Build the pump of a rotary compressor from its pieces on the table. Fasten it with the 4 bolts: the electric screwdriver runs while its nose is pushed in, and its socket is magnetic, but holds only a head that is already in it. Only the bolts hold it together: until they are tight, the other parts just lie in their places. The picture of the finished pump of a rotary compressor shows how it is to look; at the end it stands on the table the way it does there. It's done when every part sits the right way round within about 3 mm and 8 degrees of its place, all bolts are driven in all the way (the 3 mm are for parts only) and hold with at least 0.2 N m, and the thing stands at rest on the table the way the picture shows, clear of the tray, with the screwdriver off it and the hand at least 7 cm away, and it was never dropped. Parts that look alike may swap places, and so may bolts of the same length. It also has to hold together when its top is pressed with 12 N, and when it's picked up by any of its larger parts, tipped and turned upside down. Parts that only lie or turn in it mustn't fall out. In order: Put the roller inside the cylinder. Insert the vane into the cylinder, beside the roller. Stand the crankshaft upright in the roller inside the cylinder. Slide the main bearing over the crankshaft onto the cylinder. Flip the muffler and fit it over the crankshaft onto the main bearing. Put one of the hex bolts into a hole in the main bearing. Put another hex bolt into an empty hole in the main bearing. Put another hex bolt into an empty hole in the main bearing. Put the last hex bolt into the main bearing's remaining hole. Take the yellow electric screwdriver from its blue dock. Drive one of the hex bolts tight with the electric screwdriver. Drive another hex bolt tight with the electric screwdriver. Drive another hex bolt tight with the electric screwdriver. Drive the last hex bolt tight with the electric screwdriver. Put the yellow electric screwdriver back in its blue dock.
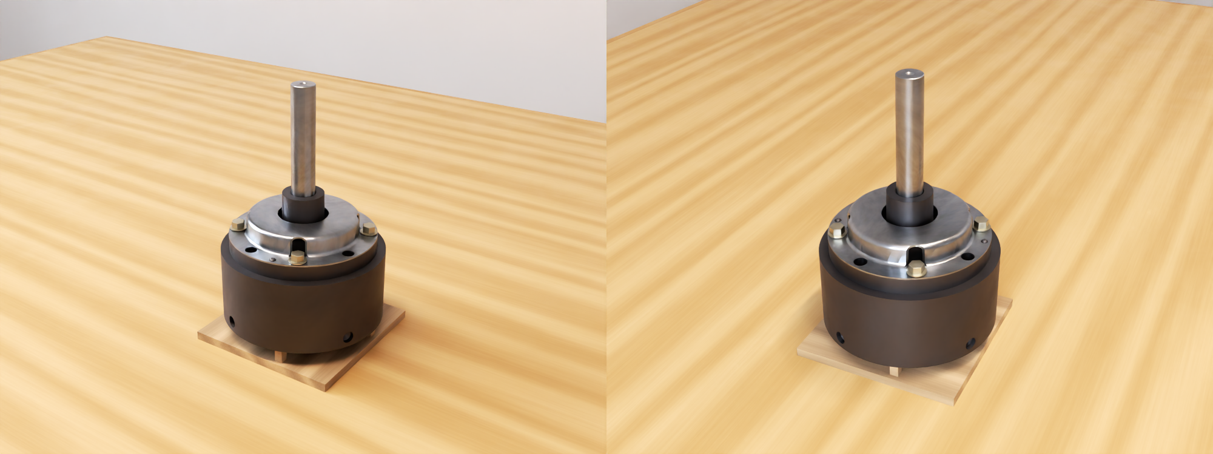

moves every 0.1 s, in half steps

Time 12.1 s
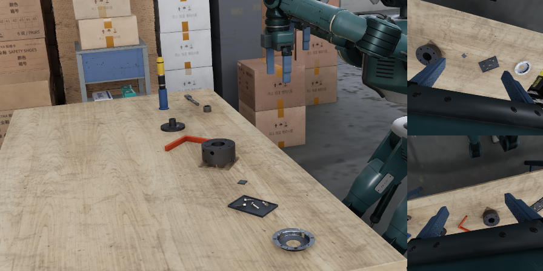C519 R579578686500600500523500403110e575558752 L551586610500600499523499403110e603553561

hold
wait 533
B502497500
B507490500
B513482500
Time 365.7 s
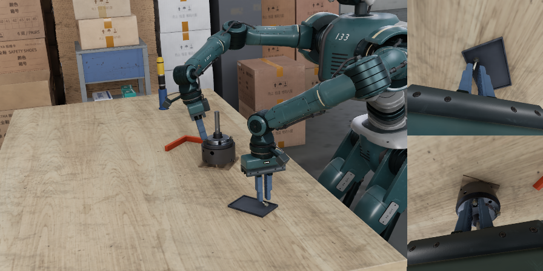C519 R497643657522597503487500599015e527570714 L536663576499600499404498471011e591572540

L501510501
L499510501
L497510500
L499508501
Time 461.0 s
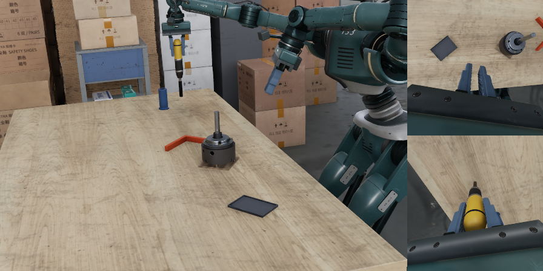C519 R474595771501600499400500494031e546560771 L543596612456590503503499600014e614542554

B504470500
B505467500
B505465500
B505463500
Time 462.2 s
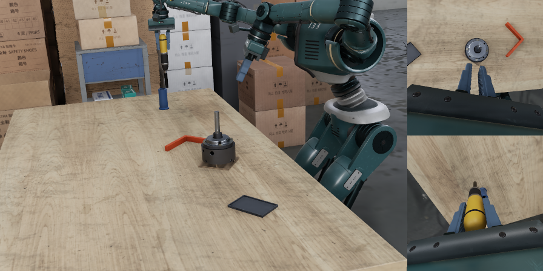C519 R457595815501600499400501494031e529560814 L526596655456590503503499600014e597542597

B504471499
B503475499
B503478500
B503482501
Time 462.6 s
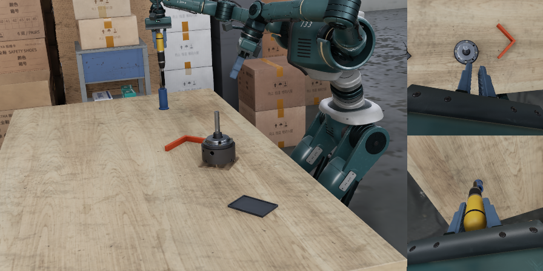C519 R453595826501600499400501494031e525560825 L521596666456590503504499600014e593542607

B502485500
B501490500
B501494500
hold
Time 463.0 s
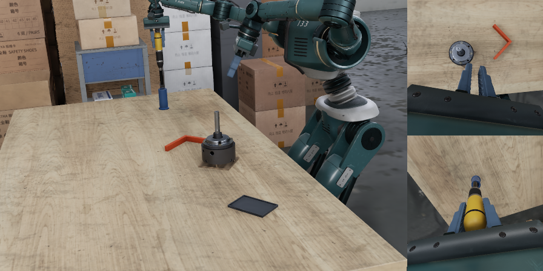C519 R451595830501600499400501494031e524560829 L520596671456590503503499600014e591542612

hold
hold
hold
hold
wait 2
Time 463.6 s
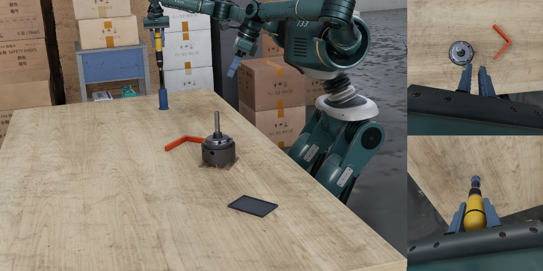C519 R451595830501600499400501494031e523560829 L520596670456590503503499600014e591542612

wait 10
R500496500
R501492504
R501490507
R501492513
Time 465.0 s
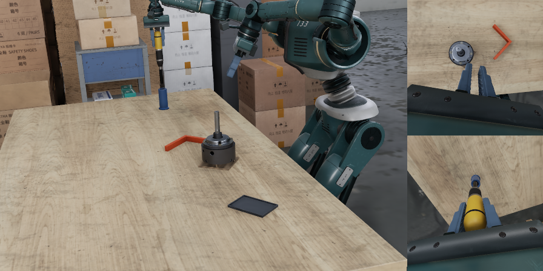C519 R451594831501600499400500494031e523560829 L520596670456590503503499600014e591542612

R503496514
R503502511
R501506507500502500500
hold
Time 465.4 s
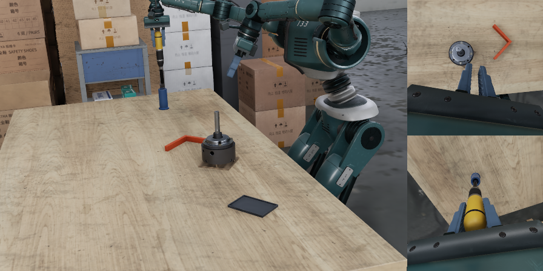C519 R451595833501600499400501494031e524560830 L520596670456590503503499600014e591542612

hold
hold
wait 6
R499502499
R499508499
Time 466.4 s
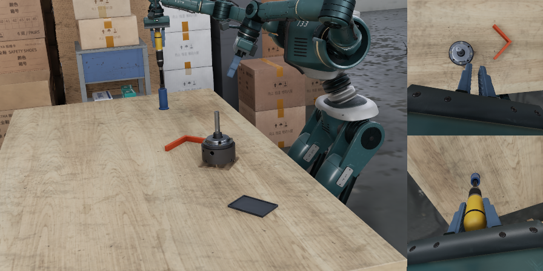C519 R451596833501600499400501494031e524560830 L520596670456590503503499600014e591542612

R499520499
R497532500
R497546500
R499554501
